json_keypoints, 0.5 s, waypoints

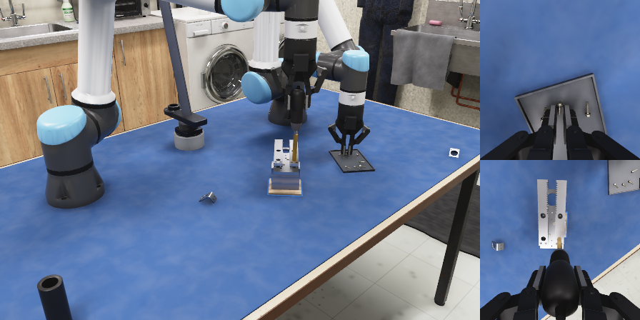R 452 17 260, 1 -1 -100, 71 71 0, 35. L 413 309 28, 1 0 -100, 80 60 0, 8. Camera 1119 -760 592, -68 59 -44, 66 75 -1
{"right": {"points": [451.1, 18.1, 380.4, 432.8, -2.0, 260.3, 471.4, 36.7, 260.4]}, "left": {"points": [412.0, 309.5, 148.2, 423.9, 317.4, 28.3, 401.5, 300.6, 28.2]}}

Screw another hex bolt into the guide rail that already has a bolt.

{"right": {"points": [451.2, 17.1, 376.4, 436.2, 1.5, 256.2, 467.9, 33.2, 256.5]}, "left": {"points": [412.9, 308.9, 148.2, 424.4, 317.6, 28.2, 401.1, 300.4, 28.2]}}
